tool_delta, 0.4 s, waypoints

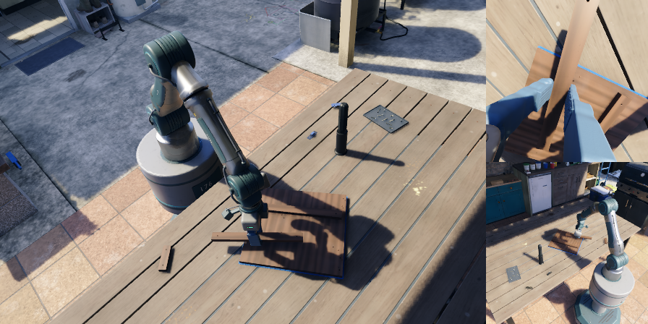R -101 954 600, 0 100 0, 9 0 100, 24. Base. Camera 1770, -11 72 69, 99 15 0

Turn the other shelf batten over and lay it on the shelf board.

R461552500500500516476 B500500500
